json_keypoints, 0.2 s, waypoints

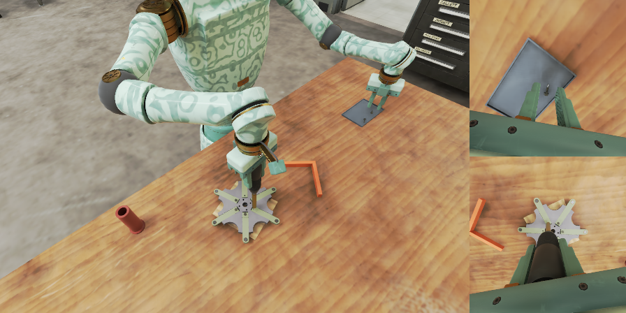R 560 -307 208, 3 0 -100, 10 -100 0, 35. L 543 353 36, -1 0 -100, 92 39 0, 25. Base. Camera 806 -522 712, -51 34 -79, 63 77 -7
{"right": {"points": [556.6, -307.0, 328.3, 557.6, -279.2, 208.3, 563.0, -334.0, 208.3]}, "left": {"points": [543.9, 352.5, 155.7, 564.0, 361.5, 35.6, 522.5, 343.9, 35.8]}, "base": [0.0, 0.0, 0.000]}

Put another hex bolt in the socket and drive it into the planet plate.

{"right": {"points": [557.1, -306.9, 328.8, 558.5, -284.1, 208.8, 562.9, -329.0, 208.8]}, "left": {"points": [543.7, 352.7, 155.8, 563.8, 361.6, 35.7, 522.4, 344.0, 35.9]}}
